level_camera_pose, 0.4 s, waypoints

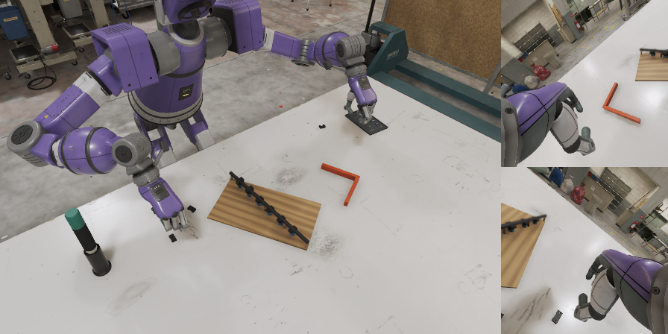R -192 727 548, -1 100 0, 68 1 -73, 19, tips 16 23 106, 17 70 107, 6 43 74, -10 40 66. L 342 664 918, 0 100 0, -46 0 89, 20, tips 16 -23 106, 17 -71 107, 6 -44 74, -10 -41 66. Base. Camera 1596, 0 69 72, 100 -1 0
R452682387499600500568501427019t500500500i500500500m500500500r500500500 L586666480500600500454500589020t500500500i500500500m500500500r500500500 B500500500

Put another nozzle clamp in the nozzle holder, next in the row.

R444704393500600500555500417019 Li500501500
